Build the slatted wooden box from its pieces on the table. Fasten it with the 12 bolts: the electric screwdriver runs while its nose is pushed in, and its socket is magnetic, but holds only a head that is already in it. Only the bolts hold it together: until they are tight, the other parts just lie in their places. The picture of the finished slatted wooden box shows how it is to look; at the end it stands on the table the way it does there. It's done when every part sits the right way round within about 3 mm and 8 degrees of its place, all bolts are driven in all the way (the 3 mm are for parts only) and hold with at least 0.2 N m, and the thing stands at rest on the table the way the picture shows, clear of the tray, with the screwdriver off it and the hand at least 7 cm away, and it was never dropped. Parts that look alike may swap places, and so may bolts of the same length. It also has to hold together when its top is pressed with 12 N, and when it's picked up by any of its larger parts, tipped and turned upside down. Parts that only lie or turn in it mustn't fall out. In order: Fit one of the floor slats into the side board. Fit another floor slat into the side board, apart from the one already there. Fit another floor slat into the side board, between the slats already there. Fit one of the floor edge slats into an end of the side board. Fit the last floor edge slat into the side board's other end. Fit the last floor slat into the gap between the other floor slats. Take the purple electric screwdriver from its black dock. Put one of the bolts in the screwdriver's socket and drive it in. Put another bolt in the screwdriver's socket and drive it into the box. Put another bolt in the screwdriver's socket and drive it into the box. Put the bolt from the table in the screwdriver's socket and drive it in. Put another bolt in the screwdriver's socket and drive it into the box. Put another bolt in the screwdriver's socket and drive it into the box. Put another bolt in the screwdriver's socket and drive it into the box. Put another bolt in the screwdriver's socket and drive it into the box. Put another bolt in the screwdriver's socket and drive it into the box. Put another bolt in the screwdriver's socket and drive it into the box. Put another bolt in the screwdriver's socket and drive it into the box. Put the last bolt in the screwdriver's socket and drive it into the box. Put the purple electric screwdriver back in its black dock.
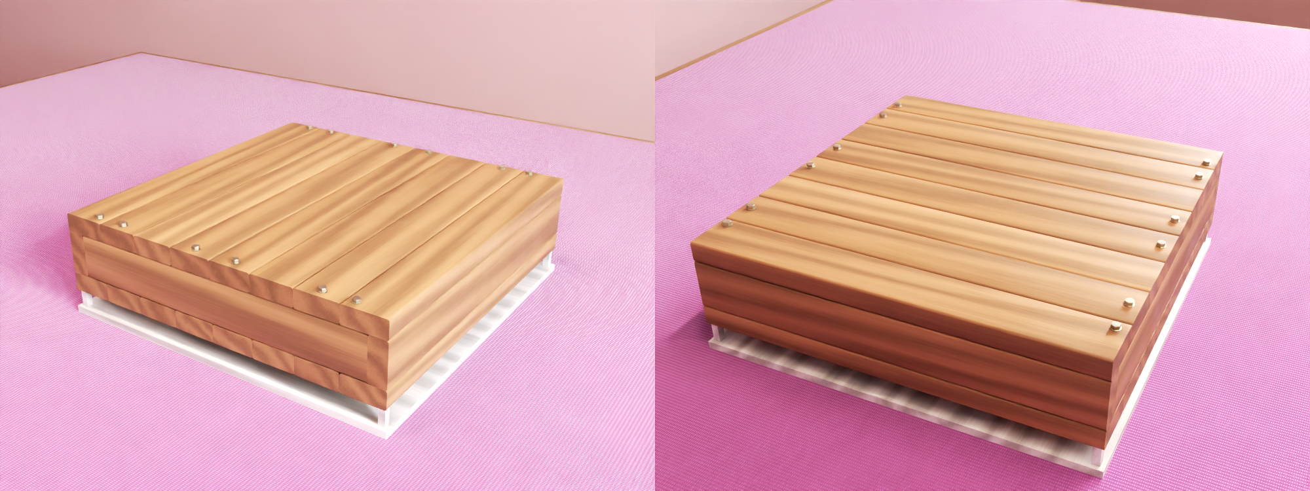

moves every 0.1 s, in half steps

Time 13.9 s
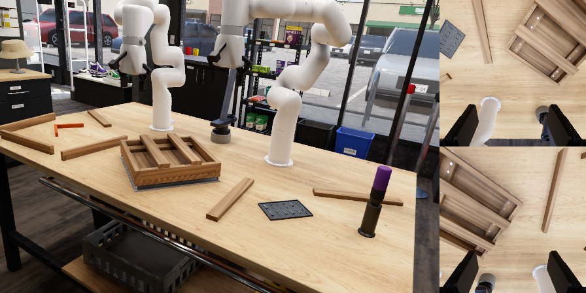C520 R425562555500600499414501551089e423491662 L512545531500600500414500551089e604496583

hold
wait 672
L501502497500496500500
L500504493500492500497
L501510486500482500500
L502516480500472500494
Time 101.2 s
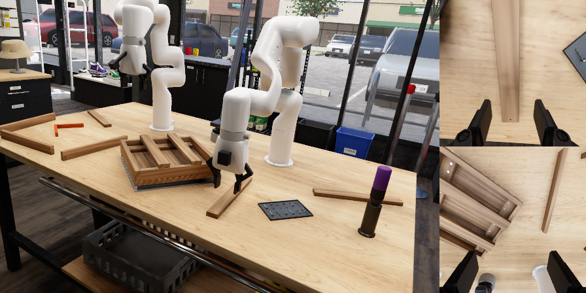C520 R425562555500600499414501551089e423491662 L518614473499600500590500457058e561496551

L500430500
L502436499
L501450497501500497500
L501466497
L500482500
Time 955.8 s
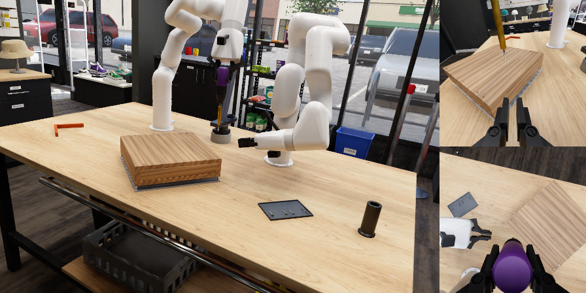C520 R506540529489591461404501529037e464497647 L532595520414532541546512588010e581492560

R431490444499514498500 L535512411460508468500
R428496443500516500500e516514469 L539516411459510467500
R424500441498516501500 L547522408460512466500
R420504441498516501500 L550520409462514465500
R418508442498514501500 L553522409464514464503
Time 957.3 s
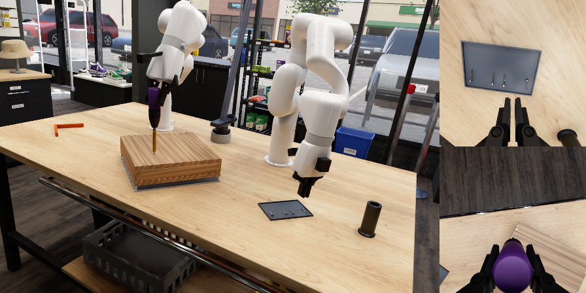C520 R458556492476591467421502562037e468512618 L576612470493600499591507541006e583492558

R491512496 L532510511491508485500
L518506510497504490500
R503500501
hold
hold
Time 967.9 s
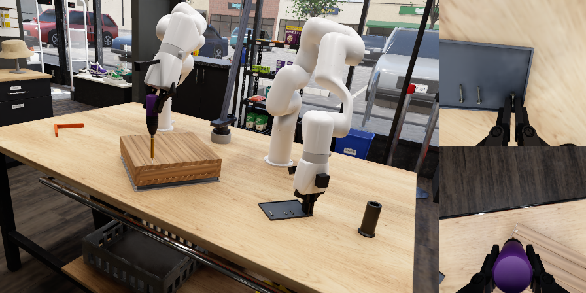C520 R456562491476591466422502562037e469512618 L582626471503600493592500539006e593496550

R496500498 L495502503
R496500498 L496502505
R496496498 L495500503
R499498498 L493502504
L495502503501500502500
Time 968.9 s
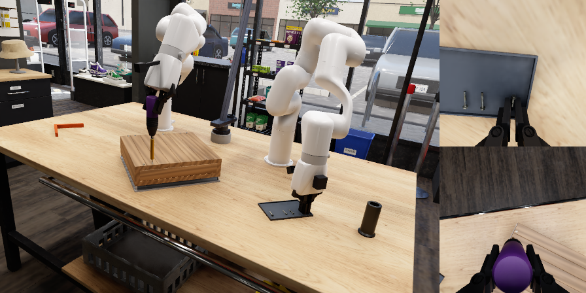C520 R456562491476591466422502562037e469512618 L580627472501600497592501539006e594497549

hold
hold
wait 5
R500500500 L500500500500500500494
R500502500
R500508500
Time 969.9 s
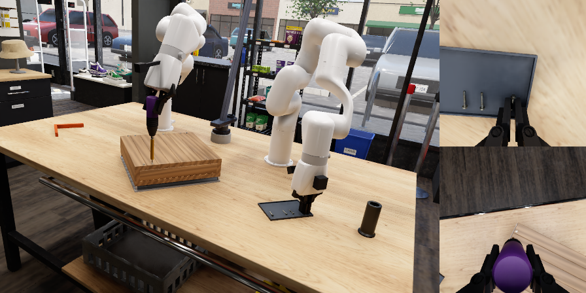C520 R456563491476591466422502562037e469512618 L580627472500600498592500539005e594497548

R502510499
R502510499
hold
hold
hold
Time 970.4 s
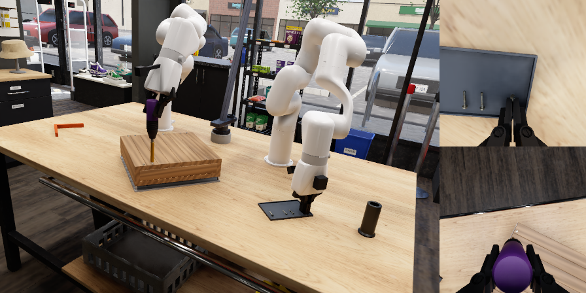C520 R456565491475591467422502562037e469513618 L580627472500600498592500539002e594497548

hold
hold
hold
hold
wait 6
R500500500 L500498500
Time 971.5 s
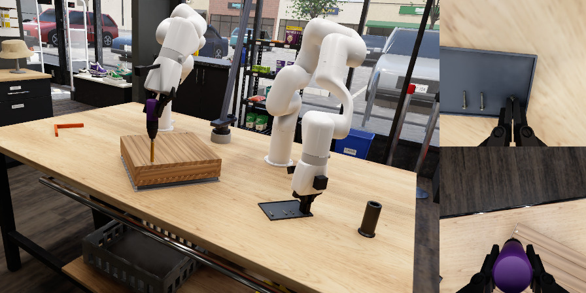C520 R456565491476591467422502562037e469513618 L580627472500600498592500539002e594497548

L502494499
R501504502 L500484500
R500508500 L497470502502498503500
R500512500 L489458509505496509500
R500516500 L485450521509492515500
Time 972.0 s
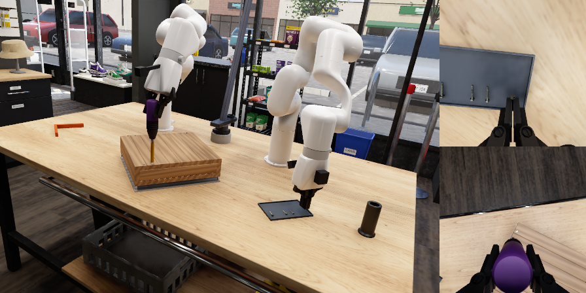C520 R456565491476591466422502562037e469513618 L579622473498600500591502541002e591495553

R501516502 L476446533512488521500
L465444542517484527500
R500514500 L451446553521482534500
L440450560524480539500
R500514500 L432456565528480542500
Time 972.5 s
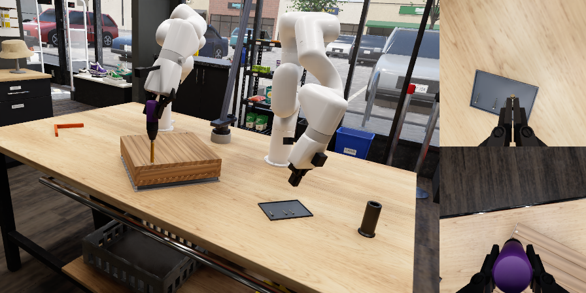C520 R456566491476591466422502562037e469513618 L569608484473596512582516555002e571491564

L427462565529482541500e469502514
L427470568531482540500
L432474569533482539500
R501514502 L435476574536482539500
L436480576537484538500
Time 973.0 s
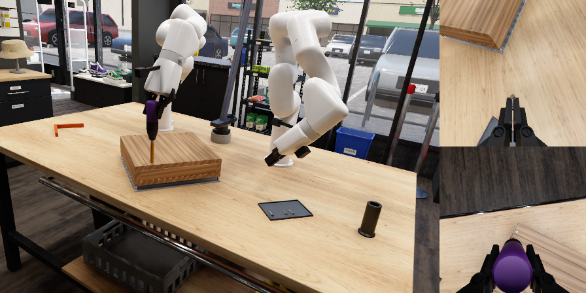C520 R456566491475591466422502562037e469512618 L553601500443578526566524571002e565491568

R501516502 L435484577537486538500
L433488578539488537500
R500516500 L433488574538490535500
L431488575540490534500
L433488571536492532500
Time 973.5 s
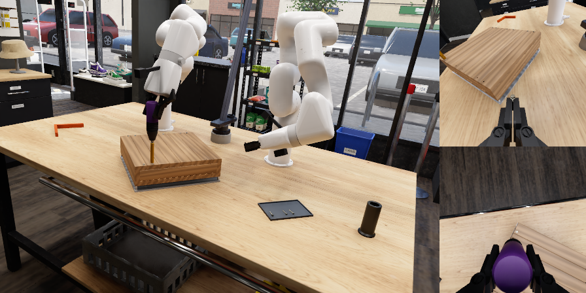C520 R456566491476591466422502562037e469512618 L536597519420545539550516585002e572491565

R501514502 L438490568535492530500
L450492556530494526500
L461492547527496521500e569512463
R501514502 L471494534521498515500
L480494521512498509500
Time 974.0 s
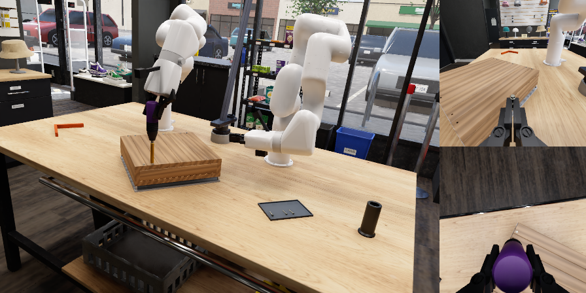C520 R456566491476591466422502562037e469512618 L522594535410512543544502590002e588493557

L488498514506500506500
hold
L500500500
R501516502
hold
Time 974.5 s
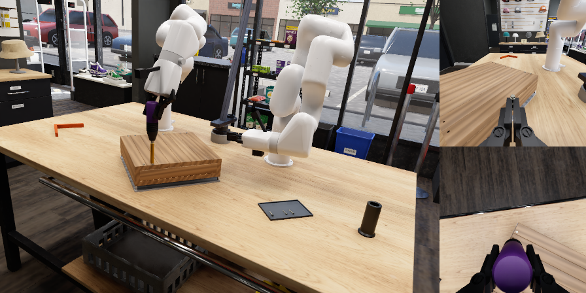C520 R456567491475591466422502562037e469512618 L520594537410508543544500590002e590494555

hold
R502514499
Re510508497
hold
R501514502
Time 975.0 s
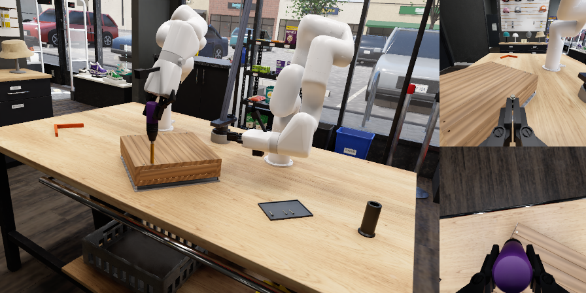C520 R456567491476591466422502562037e470513618 L520594537410508543544500590002e590494555

hold
hold
R501516502
hold
hold
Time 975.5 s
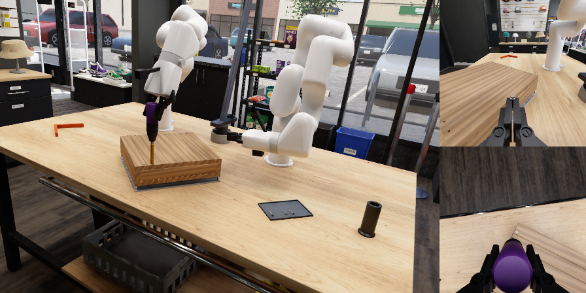C520 R456567491476591466422502562037e470513618 L520594537410508543543500590002e590494555

hold
hold
hold
hold
hold
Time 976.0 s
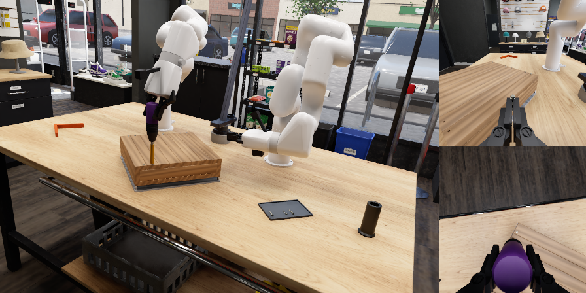C520 R456567491475591466422502562037e470513618 L520594537410508543543500590002e590494555

hold
hold
hold
hold
hold
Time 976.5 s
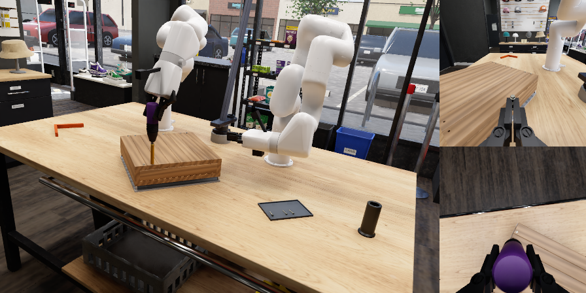C520 R456567491475591466421502561036e470513618 L520594537410508543543500590002e590494555

hold
hold
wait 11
R501512502
R501506502
R502496503
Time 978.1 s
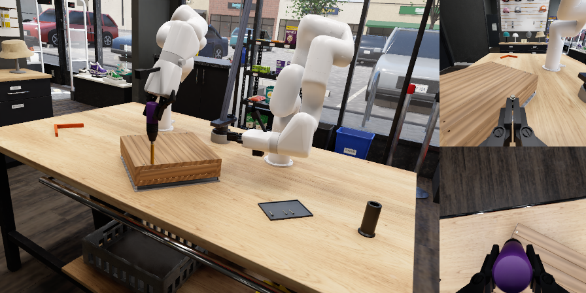C520 R456567491475591466422502562036e470513618 L520594537410508543543500590002e590494555

R506480506500498500500
R516464511502496499500
R529442520503494498500
R537438529502490499500
R549446543500486500500
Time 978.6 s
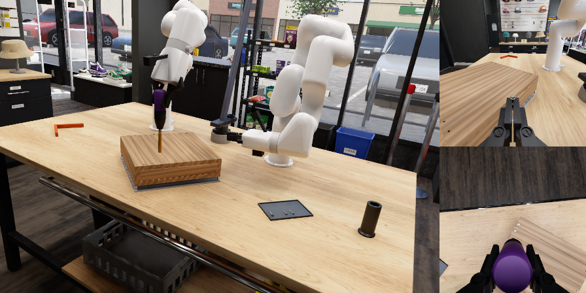C520 R461558495477591465419502558036e469509623 L520594537410508543544500590002e590494555

R561454550500484500500e500472549
R574462556500484500500
R585470563502482499500
R587472566500482500500
R582476565500482500500e490478548
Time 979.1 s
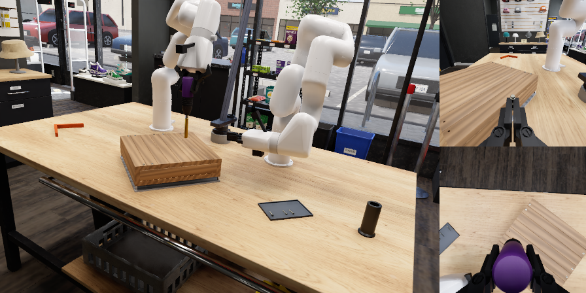C520 R480548510483591461411502545036e467501637 L520594537410508543544500590002e590494555

R583484564500482500500
R589488565501482502500
R588488568501482502500
R587486569500482500500e484488531
R577488561500484500500
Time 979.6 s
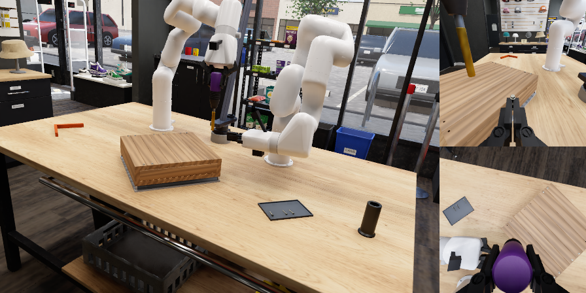C520 R504545529490590459404502528036e463496648 L520594537410508543544500590002e590494555

R572490552500486500500
R559492544500488500500
R546494533500490500500
R529496520500494500500
R519496512500496500500
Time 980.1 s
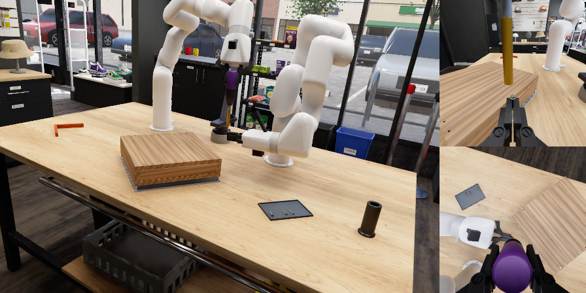C520 R517543538493590458402502520036e461495651 L520594537410508543543500590002e590494555

R509498506
hold
hold
hold
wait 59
R500500500
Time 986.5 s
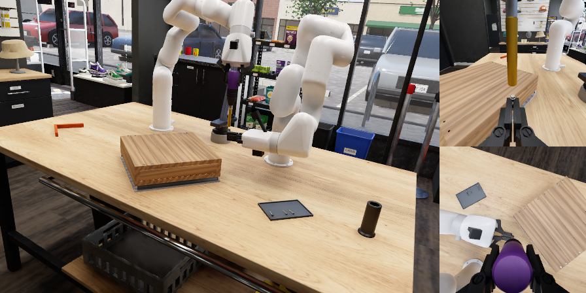C520 R517543539493590458402502519036e461495651 L520594537410508543543500590002e590494555

R502508499
R502514499
R500518500e508502505
R500514500
R501512502
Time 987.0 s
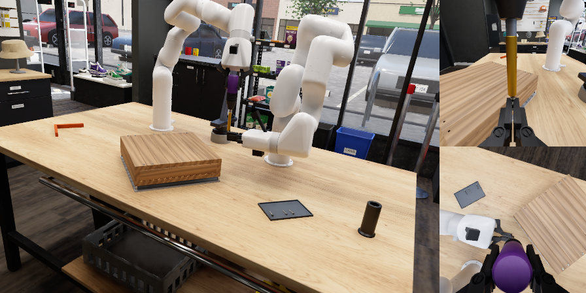C520 R517548538493591458402502520036e462496652 L520594537410508543543500590002e590494555

R501508502
R498506501 L500498500
R498508501
R498510501
hold
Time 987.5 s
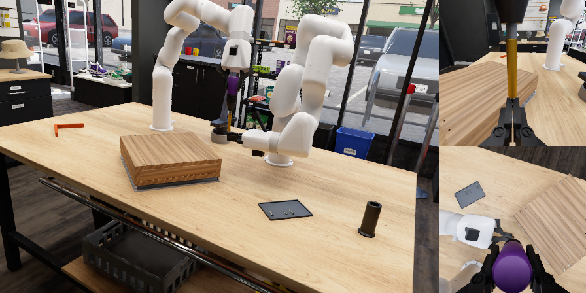C520 R517548538494590458402502519036e461495652 L520594537410509543543500590002e589494555

hold
R499510503
hold
R501512502
R500512500
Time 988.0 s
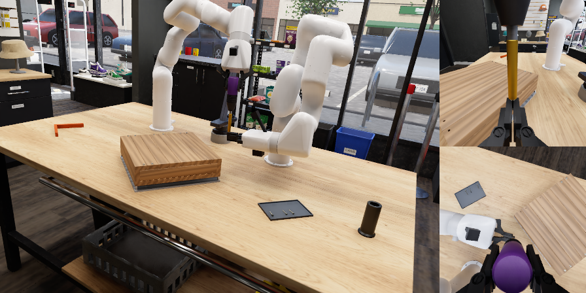C520 R518549538494590458402503519036e461495652 L520594537410509543543500590002e589494555

hold
R501512502
R499510503
R498512501
R498510501
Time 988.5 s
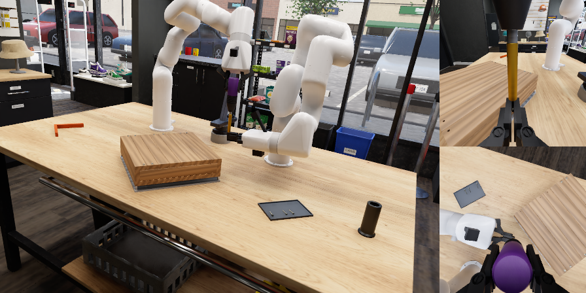C520 R518550538494590457402502519036e462495652 L520594537410509544544500590002e590494555

R498506501
R499500503
R499498503
R498500501
hold
hold
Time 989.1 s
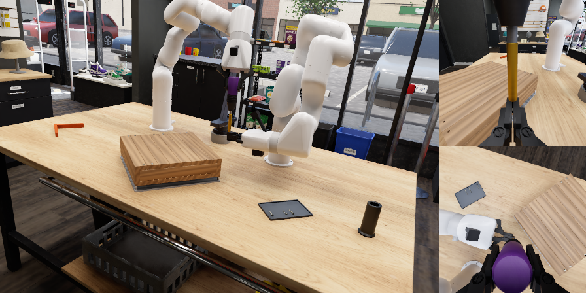C520 R518549538494590457402503519036e461495652 L520594537410508543544500590002e589494555

hold
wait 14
L500500500500500500514
L500500500500500500504
hold
hold
